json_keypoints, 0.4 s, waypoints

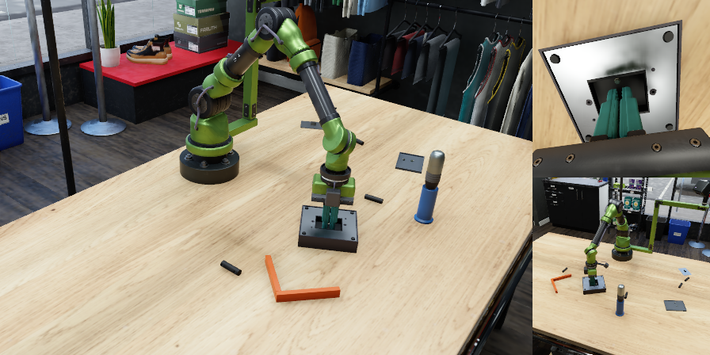R 431 -56 31, 0 0 -100, 86 50 0, 6. Camera 931 -1023 732, -51 72 -48, 80 60 5
{"arm": {"points": [431.0, -56.5, 150.6, 419.6, -62.8, 30.6, 442.1, -49.7, 30.6]}}

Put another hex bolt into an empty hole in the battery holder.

{"arm": {"points": [430.9, -55.9, 149.2, 413.0, -66.1, 29.2, 448.5, -45.4, 29.2]}}
